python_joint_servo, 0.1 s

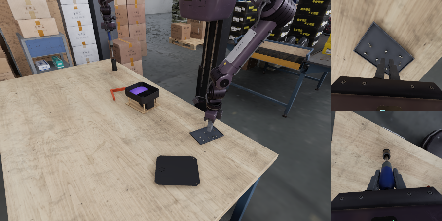R joints 82 79 -115 38 -67 25 -156, 300 -749 1031, 0 0 -100, -50 86 1, 30. L joints 62 57 -126 87 -30 -12 -128, 324 360 802, 0 1 -100, -92 -40 0, 9. Torso joints 922. Base. Camera 962 785 1394, -53 -64 -55, -78 63 1
right.servo_j([1.431, 1.386, -2.013, 0.665, -1.166, 0.429, -2.726])
right.gripper.move(0.030)
left.servo_j([1.081, 1.002, -2.191, 1.521, -0.523, -0.216, -2.240])
left.gripper.move(0.009)
torso.move(0.922)
base.move(0.000, 0.000, 0.000)

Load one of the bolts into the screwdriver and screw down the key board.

right.servo_j([1.435, 1.389, -2.012, 0.669, -1.168, 0.423, -2.726])
right.gripper.move(0.000)
left.servo_j([1.080, 1.003, -2.191, 1.522, -0.522, -0.216, -2.239])
